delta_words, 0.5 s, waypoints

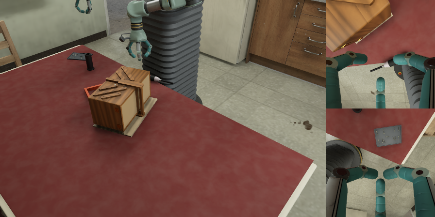R -496 546 1710, -10 99 -2, -68 -5 74, 12, tips 0 -14 132, 12 7 132, -12 7 133. L -127 645 1280, 5 99 -16, -89 12 44, 55, tips 0 35 137, 31 -18 137, -31 -18 137. Base. Camera 835, 0 61 79, 100 1 0

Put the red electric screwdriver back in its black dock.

R right 0 close 1t500500500i500500500m500501500 L right 22 down 17 away 32 tipaway 5 cw 37 tipright 4 open 3t500503503i502499502m499499502 B500500500
